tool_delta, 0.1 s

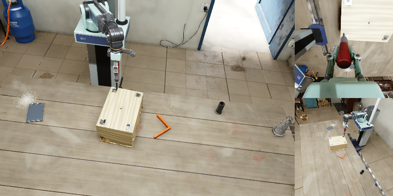R -97 1002 1086, 1 100 -1, -8 -1 -100, 31. Base. Camera 1339, 6 75 65, 100 -8 0

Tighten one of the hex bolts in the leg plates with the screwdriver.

R500500499501500500490 B500500500
